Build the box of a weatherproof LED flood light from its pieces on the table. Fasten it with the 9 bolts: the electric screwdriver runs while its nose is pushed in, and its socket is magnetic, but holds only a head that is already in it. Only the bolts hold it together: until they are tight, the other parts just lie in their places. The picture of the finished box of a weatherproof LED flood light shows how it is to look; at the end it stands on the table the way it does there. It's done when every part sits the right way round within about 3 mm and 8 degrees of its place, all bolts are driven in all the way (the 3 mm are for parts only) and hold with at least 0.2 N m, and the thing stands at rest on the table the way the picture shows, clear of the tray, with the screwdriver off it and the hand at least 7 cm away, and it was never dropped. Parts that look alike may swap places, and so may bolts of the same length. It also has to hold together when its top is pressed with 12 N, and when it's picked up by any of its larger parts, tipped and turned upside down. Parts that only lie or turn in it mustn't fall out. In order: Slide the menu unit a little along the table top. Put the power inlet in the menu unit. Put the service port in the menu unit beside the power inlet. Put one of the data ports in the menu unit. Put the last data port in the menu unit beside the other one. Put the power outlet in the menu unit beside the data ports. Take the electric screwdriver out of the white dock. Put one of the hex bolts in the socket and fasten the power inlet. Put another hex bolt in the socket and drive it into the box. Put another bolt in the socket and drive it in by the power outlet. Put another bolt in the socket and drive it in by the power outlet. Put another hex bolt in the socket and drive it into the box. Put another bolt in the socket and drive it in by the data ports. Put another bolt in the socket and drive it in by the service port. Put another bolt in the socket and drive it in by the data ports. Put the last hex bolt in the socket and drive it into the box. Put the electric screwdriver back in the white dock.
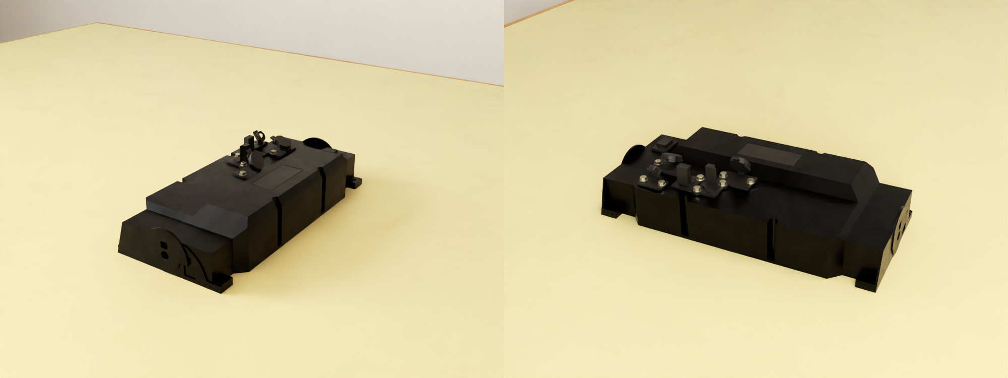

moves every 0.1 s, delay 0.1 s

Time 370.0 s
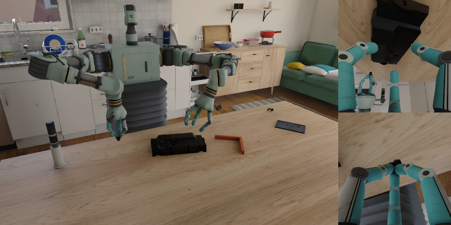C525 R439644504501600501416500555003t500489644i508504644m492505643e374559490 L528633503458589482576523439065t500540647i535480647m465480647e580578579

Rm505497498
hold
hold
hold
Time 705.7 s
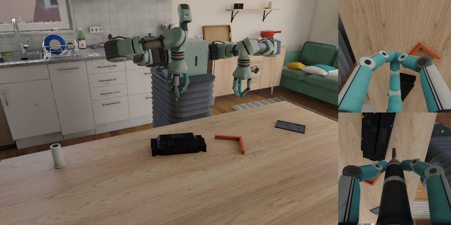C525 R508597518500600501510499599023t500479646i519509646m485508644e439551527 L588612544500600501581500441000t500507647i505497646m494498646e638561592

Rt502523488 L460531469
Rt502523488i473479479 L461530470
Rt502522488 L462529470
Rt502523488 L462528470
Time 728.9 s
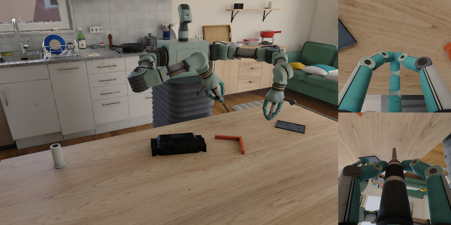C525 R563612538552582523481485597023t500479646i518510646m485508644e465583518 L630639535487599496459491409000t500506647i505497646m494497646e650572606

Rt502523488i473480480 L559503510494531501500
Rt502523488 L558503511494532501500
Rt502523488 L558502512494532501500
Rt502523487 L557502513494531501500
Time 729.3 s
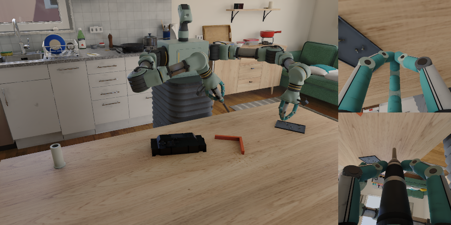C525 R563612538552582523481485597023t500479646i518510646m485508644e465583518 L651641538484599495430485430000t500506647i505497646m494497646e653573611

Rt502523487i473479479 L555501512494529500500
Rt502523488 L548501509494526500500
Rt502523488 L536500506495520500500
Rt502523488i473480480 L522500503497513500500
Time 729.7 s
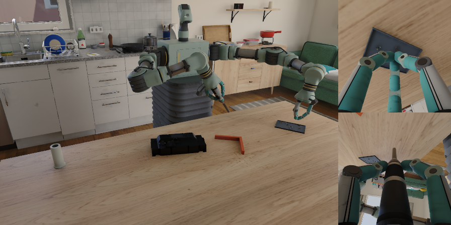C525 R563612538552582523481485597023t500479646i519510646m485508644e465583518 L670642542481598495411480459000t500506647i505497646m494497646e652574609

Rt502523488 L510499502498507499500
Rt502523488
Rt502523488
Rt502523488
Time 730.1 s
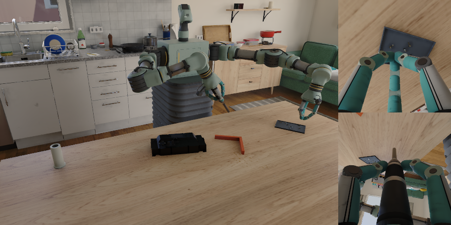C525 R563612538552582523481485597023t500479646i518510646m485508644e465583518 L676642542480598494407479471000t500506647i505497646m494497646e649576605

Rt502523488
Rt502523488
Rt502523488
Rt502523488
Rt502523488
Rt502523488
Rt502523488
Rt502523488
Rt502523488
Rt502523488
Rt502523488
Rt502523488
Rt502523488
Rt502523488
Rt502523488
Rt502523488
Rt502523488
Rt502523488
Rt502523488
Rt502523488
Rt502523488
Rt502523488
Rt502523488
Rt502523488i473479480
Rt502523488
Rt502523488
Rt502523488
Rt502523488
Rt502523488
Rt502523488
Rt502523488
Rt502523488
Rt502523488
Rt502523488
Rt502523488 L497499502t500484490
Rt502523488 L497503502t500489493i485508490m515508490
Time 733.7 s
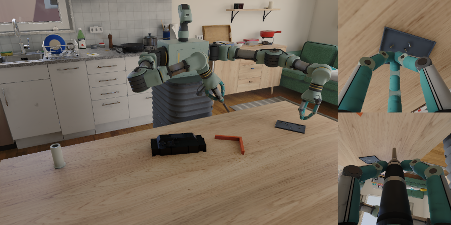C525 R563612538552582523481485597023t500479646i519510646m485508644e465583518 L676642542480598494407479471000t500506647i505497646m494497646e649576605

Rt502523488 L496508501t500498497i496502496m505502496
Rt502523488 L494517501t500504500i503498500m497498500
Rt502523488 L492525501t500504500i504497500m496497500
Rt502523488 L491528501
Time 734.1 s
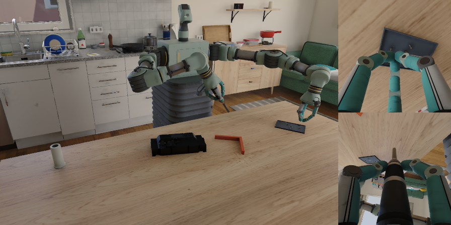C525 R563612538552582523481485597023t500479646i519510646m485508644e465583518 L676646542480598494407479471001t500509646i507496646m493496646e649577605

Rt502523488 L492526501
Rt502523488 L494520501
Rt502523488 L495514501
Rt502523488 L496508501
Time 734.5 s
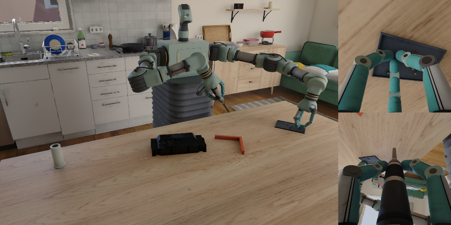C525 R563612538552582523481485597023t500479646i519510646m485508644e465583518 L674656542480598494407479471006t500511647i510494646m490494647e649583605

Rt502523488 L496503501
Rt502523488 L497502501
Rt502523488 Li500500501
Rt502523488
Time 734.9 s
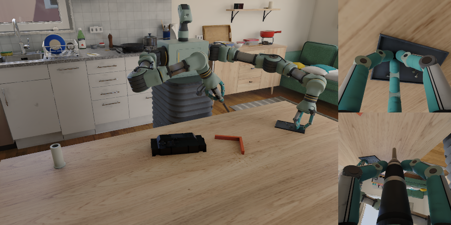C525 R563612538552582523481485597023t500479646i519510646m485508644e465583518 L673657542481598494407479471006t500511647i509495646m491495646e649584605

Rt502523488 Li501500501
Rt502523488 L497501502m500499501
Rt502523488
Rt502523488 Li502499502
Rt502523488 Li503499502m499499502
Rt502523488
Rt502523488 Lm499498502
Rt502523488 Lm498498501
Rt502523488
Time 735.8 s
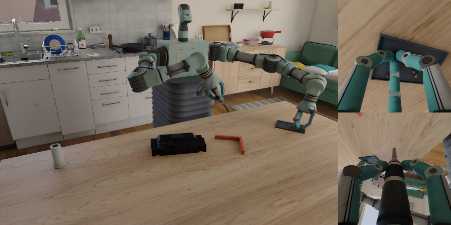C525 R563612538552582523481485597023t500479646i519510646m485508644e465583518 L673657541481598494407480471005t500511647i508495646m491495646e649584604

Rt502523488 Li503499501m497498501
Rt502523488 Li504499501
Rt502523488 L498502503
Rt502523488 L499502504i504498502m497498502
Rt502523488 Li504498502
Rt502523488 L500502504m496497502
Rt502523488 L501502503
Rt502523488
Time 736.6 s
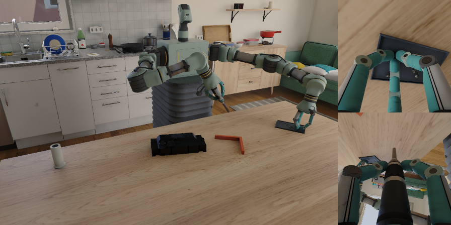C525 R562612538552582523481485597023t500479646i519510646m485508644e465583518 L674657542480598494407479471005t500511647i509496646m492496646e649584605

Rt502523488 L501502503t500498500i501498502m499498502
Rt502523488 Lt500495500i497500501m503500501
Rt502523488 L500503503i496500501m503500501
Rt502523488 Lt500495500i495500500m504501500
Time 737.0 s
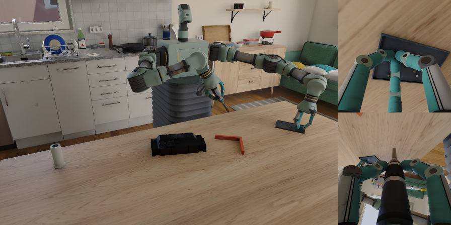C525 R562612538552582523481485597023t500479646i519510646m485508644e465583518 L674657542480598493407479471003t500510647i509497646m491497646e648584604

Rt502523488 Lt500497499i497499499m502500499
Rt502523488 Lt500492496i491503496m509503496
Rt502523488 Lt500486492i484507490m516507490
Rt502523488 Lt500482489i479510485m521511485
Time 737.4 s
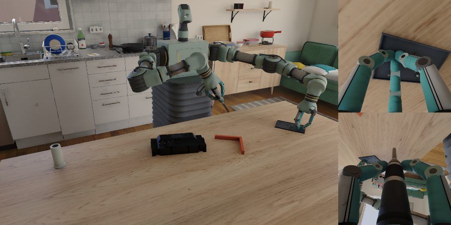C525 R562612538552582523481485597023t500479646i519510646m485508644e465583518 L674657542480598493407479471000t500508648i507498646m493498646e648584604

Rt502523488 L499502503i480510486m520511486
Rt502523488 L499501503
Rt502523488 L499499503
Rt502523488 L499497503
Rt502523488 L499494503
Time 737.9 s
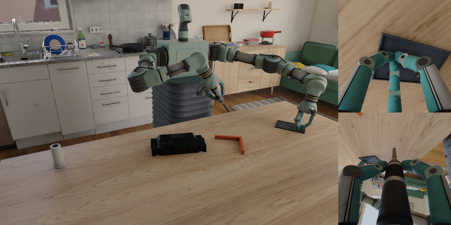C525 R563612538552582523481485597023t500479646i519510646m485508644e465583518 L674657542480598494407479471000t500507647i505498645m496497645e648584604

Rt502523488 L498485503500499500500
Rt502523488 L496475502500498501500t500483490
Rt502523488 L489469503501491502500
Rt502523488 L482470504503483503500
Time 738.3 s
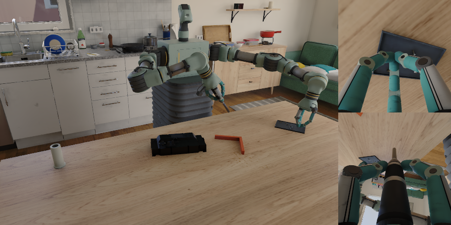C525 R563612538552582523481485597023t500479646i519510646m485508644e465583518 L674652542480598494407479470000t500507647i505497645m496497645e649582605

Rt502523488 L472478505505472505500
Rt502523488 L465486506507464507500
Rt502523488 L459493506508458509500
Rt502523488 L457496508509455510500
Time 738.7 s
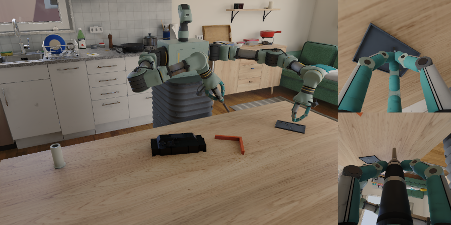C525 R563612538552582523481485597023t500479646i519510646m485508644e465583518 L665646543476597492424477440000t500507647i505497645m496497645e654577613

Rt502523488 L456497507510454510500
Rt502523488 L457496507511454510500
Rt502523488 L456496506511455511500
Rt502523488 L456496507512455511500
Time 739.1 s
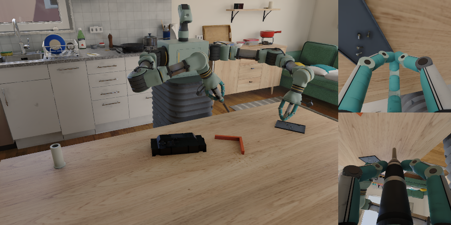C525 R563612538552582523481485597023t500479646i519510646m485508644e465583518 L651645545471595489468480407000t500507647i505497645m496497645e657578621

Rt502523488 L456497507513456512500
Rt502523488 L457496507513456512500
Rt502523488 L458496506514456512500
Rt502523488 L458496506515456513500
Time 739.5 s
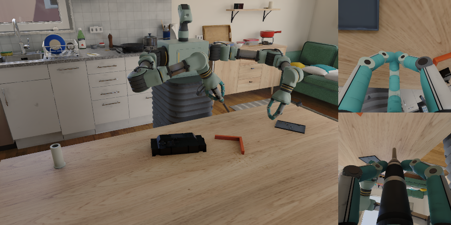C525 R563612538552582523481485597023t500479646i519510646m485508644e465583518 L636644547464592486521493403000t500507647i505497645m496497645e659580625

Rt502523488 L459496506516456513500
Rt502523488 L459497506516457514500
Rt502523488 L458497506517458514500
Rt502523488 L457497506517458514500
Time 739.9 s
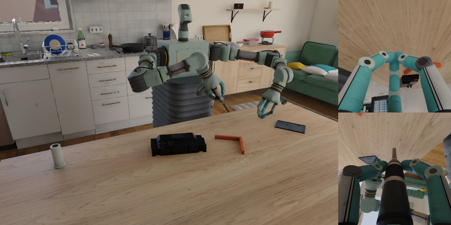C525 R563612538552582523481485597023t500479646i519510646m485508644e465583518 L622643549459589483566516426000t500507647i505497645m496497645e659583628

Rt502523488 L456496506518458514500
Rt502523488 L456495507519459515500
Rt502523488 L456495507520459515500
Rt502523488 L457496507520460515500
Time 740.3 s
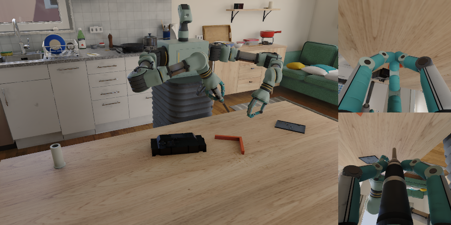C525 R563612538552582523481485597023t500479646i519510646m485508644e465583518 L607642551453586480587541471000t500507647i505497645m496497645e659586629

Rt502523488 L458497506520462515500
Rt502523488 L460498505518466514500
Rt502523488 L464498502514473511500
Rt502523488 L468498499510482508500
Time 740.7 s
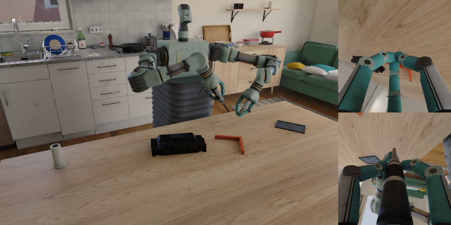C525 R563612538552582523481485597023t500479646i519510646m485508644e465583518 L593642553448583477580556520000t500507647i505497645m496497645e658590627

Rt502523488 L475498496505490504500
Rt502523488 L482499496
Rt502523488 L490499497
Rt502523488 L495499499
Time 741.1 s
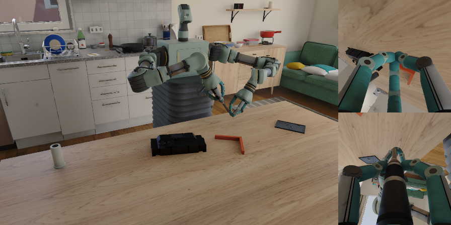C525 R563612538552582523481485597023t500479646i519510646m485508644e465583518 L585642551447581476574558533000t500507647i505497645m496497645e656593623

Rt502523488
Rt502523488
Rt502523488
Rt502523488
Rt502523488
Rt502523488 L499498501
Rt502523488
Rt502523488
Rt502523488
Rt502523488
Rt502523488
Rt502523488
Rt502523488
Rt502523488
Rt502523488
Rt502523488
Rt502523488
Rt502523488
Rt502523488
Rt502523488
Rt502523488
Rt502523488
Rt502523488
Rt502523488
Rt502523488
Rt502523488
Rt502523488
Rt502523488
Rt502523488
Rt502523488
Rt502523488
Rt502523488i474479480
Rt502523488
Rt502523488
Rt502522488
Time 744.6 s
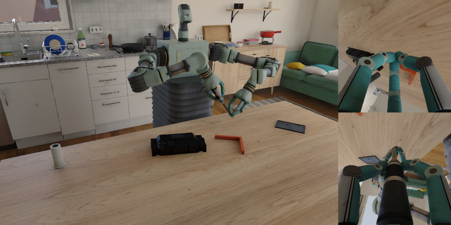C525 R563612538552582523481485597023t500479646i519509646m485508644e465583518 L584641551447581476574558533000t500507647i505497645m496497645e656593622

Rt502522488
Rt502523488
Rt502523488
Rt502523488i473479480
Rt502522488
Rt502522488
Rt502523488
R500499502t502523488
R501500504t502523488
R503501507501501501500t502522488
R504503510501502501500t502522488
R506504512502502501500t502523488
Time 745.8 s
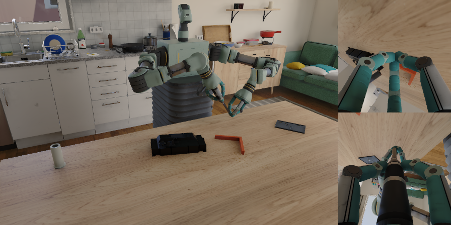C525 R563612539552582523481484597023t500479646i519509646m485508644e466583518 L584641551447581476574558533000t500507647i505497645m496497645e656593622

R507505513501502501500t502523488
R506503512501502500500t502523488
R505502509501502500500t502522488
R502500506t502522488
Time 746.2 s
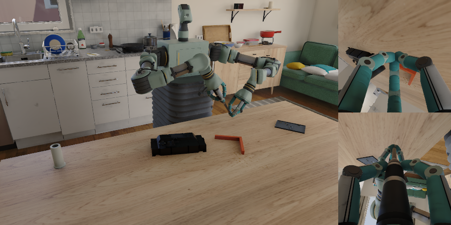C525 R566614543551583523484483597023t500479646i519509646m485508644e469584518 L584641551447581476574558533000t500507647i505497645m496497645e656593622

Rt502523488
Rt502523488
Rt502523488
Rt502522488
Rt502522488
Rt502523488
Rt502523488
Rt502523488
Rt502522488
Rt502522488
Rt502523488
Rt502523488
Rt502523488
R498500500t502522488
R495501499t502522488
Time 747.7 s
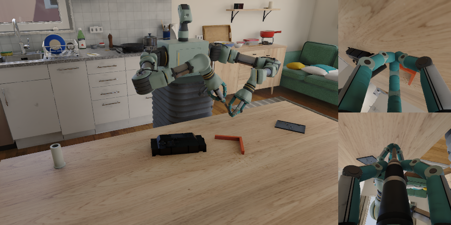C525 R566615544552582523485482597023t500479646i519509646m485508644e470585518 L584641551447581476574558533000t500507647i505497645m496497645e656593622

R494503498t502523488
R494503498t502523488
R496503499t502523488
R498502500t502522488
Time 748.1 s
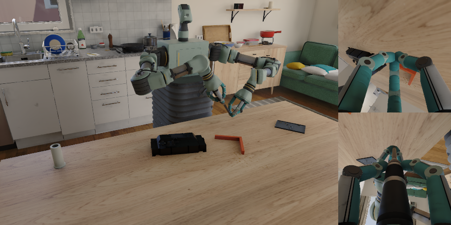C525 R565616543552582523485482597023t500479646i519509646m485508644e468586518 L584641551447581476574558533000t500507647i505497645m496497645e656593622

Rt502522488
Rt502523488
Rt502523488
Rt502523488
Rt502522488
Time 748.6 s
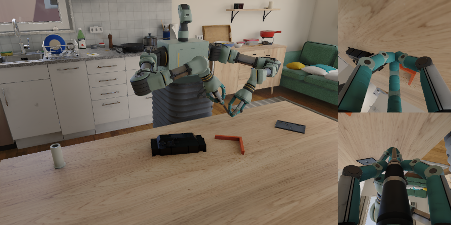C525 R565617543552582523485482597023t500479646i519509646m485508644e468587518 L584641551447581476574558533000t500507647i505497645m496497645e656593622

Rt502522488
Rt502523488m518490488
Rt502523488
R500500501t502523488
R501501501t502523488i474480481
R501501500t502523488
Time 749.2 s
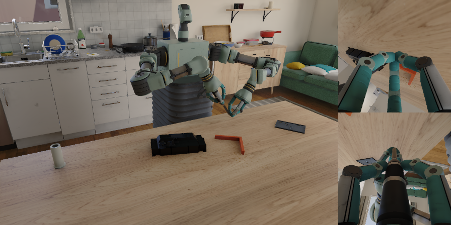C525 R565617543552582523485482597023t500479646i519509646m485508644e468587518 L584641551447581476574558533000t500507647i505497645m496497645e656593622

Rt502523488
Rt502523487i473479480
R500498500t502523487
R500498501t502523487i474480480
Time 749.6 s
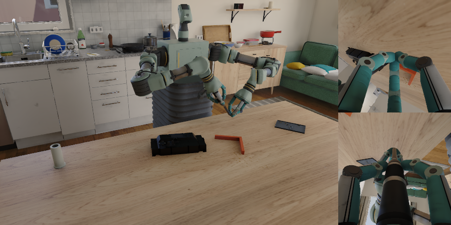C525 R566618543552582523485482597023t500479645i519509646m485508644e468587518 L584641551447581476574558533000t500507647i505497645m496497645e656593622

R500498502t502523488i474480481m517489489
R498498503t502523488
Rt502522488
R497499501t502522488i473480480
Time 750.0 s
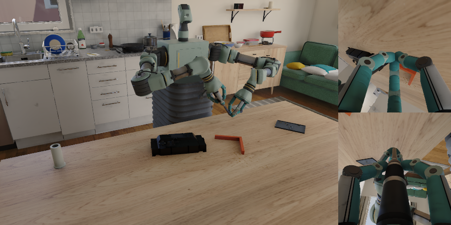C525 R566618543552582523485482597023t500479645i519509646m485508644e468587518 L584641551447581476574558533000t500507647i505497645m496497645e656593622

Rt502522488i473479480
R498500499t502523488
R499499499t502522488
R500499499t502522488
